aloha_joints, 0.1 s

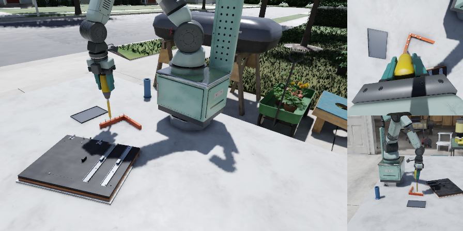R joints 59 31 26 129 -35 33 -25, 266 -254 181, -13 -3 -99, -36 93 2, 40. Camera 778 489 527, -70 -53 -48, -61 79 3
[1.028, 0.533, 0.460, 2.250, -0.617, 0.583, -0.430, 0.42]

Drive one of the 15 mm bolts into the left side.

[1.030, 0.531, 0.462, 2.250, -0.615, 0.585, -0.432, 0.32]
